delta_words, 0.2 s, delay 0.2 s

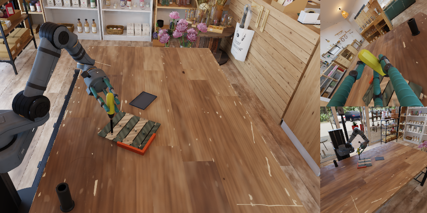R -157 624 817, 55 23 -80, -82 -2 -57, 45. Base. Camera 802, 4 60 80, 100 -6 0

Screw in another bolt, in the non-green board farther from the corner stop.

R left 3 down 2 near 3 tipaway 1 tipright 1 close 15
